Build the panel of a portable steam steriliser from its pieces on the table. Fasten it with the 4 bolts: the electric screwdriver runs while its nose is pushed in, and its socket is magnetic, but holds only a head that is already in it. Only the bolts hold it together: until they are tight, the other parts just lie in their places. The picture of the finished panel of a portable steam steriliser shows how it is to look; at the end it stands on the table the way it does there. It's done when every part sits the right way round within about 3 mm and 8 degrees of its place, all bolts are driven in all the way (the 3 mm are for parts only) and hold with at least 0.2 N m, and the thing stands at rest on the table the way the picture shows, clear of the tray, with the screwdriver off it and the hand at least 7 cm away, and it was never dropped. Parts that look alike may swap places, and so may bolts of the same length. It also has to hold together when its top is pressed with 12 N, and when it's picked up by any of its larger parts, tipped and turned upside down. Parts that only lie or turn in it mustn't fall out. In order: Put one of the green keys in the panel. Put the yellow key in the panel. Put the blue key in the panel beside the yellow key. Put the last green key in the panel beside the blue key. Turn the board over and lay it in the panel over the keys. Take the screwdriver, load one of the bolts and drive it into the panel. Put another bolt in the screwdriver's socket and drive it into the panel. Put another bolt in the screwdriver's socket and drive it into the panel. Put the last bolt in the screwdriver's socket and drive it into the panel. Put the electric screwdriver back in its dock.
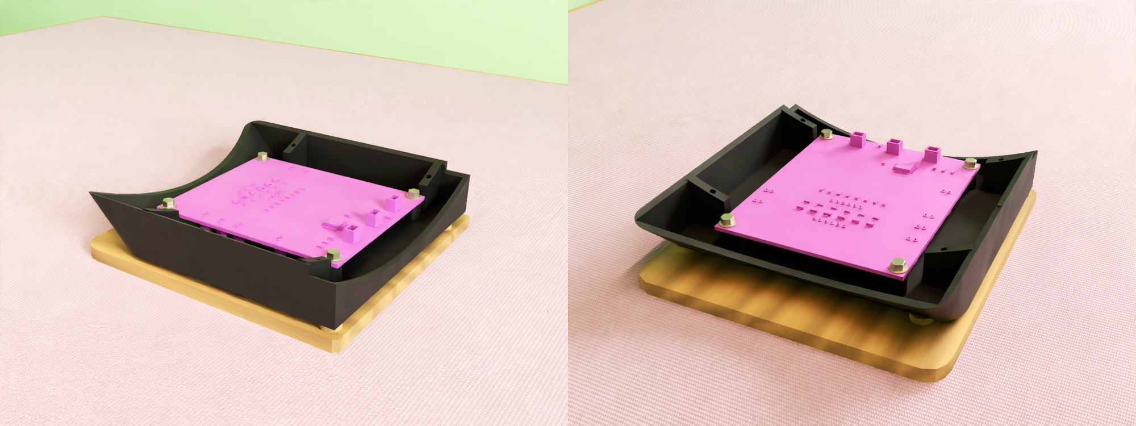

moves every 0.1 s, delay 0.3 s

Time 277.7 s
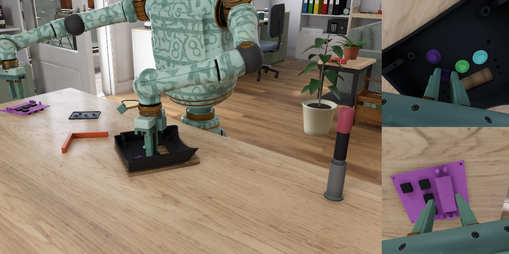C523 R320625630507600495414508550038e378553666 L474631506500600499536501593018e544560516

R502510502 L500475502501500501500
R502513502501502501500 L500470504504499504500
R502513501 L499473510508497508500
R502511500 L499479516512496511500
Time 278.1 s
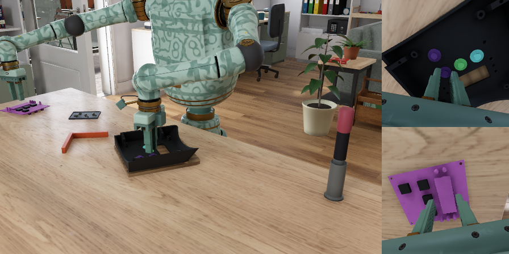C523 R320627630507600495414508550038e378554666 L474627506500600500536500593018e544558515

R501509500 L498483519515496514500
R501507500 L497485520517495516500
R500504500 L498485521518495516500
R500502500500500500462 L498484522518495516500
